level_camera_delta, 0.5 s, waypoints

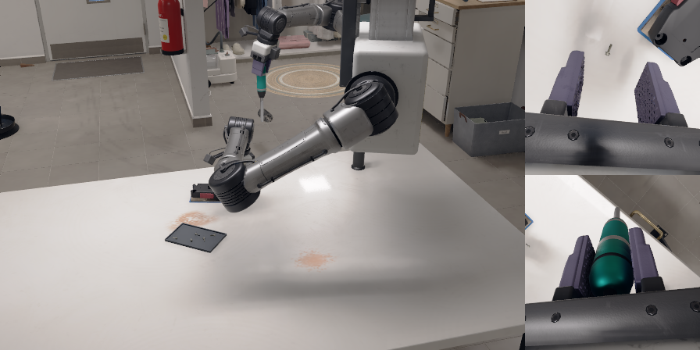R -19 619 1947, -23 97 12, 48 0 88, 32. L -97 868 1611, -12 99 -5, -40 0 92, 50. Base. Camera 948, -1 46 89, 100 2 0

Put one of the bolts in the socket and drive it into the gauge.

R500499500500500500468 L501512502499513502500 B500500500
